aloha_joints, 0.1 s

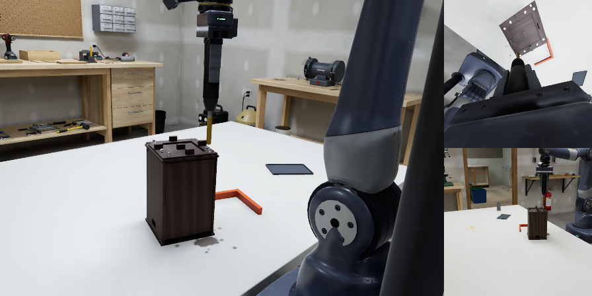R joints 5 6 75 0 99 -63, 405 -28 364, 0 0 -100, 85 -53 0, 33. Torso joints 405. Base. Camera -120 509 436, 64 -71 -29, -73 -68 6
[0.081, 0.109, 1.308, 0.000, 1.727, -1.096, 0.30, 0.405, 0.000, 0.000, 0.000]

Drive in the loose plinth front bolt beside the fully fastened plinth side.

[0.088, 0.100, 1.337, -0.001, 1.706, -1.103, 0.00, 0.405, 0.000, 0.000, 0.000]
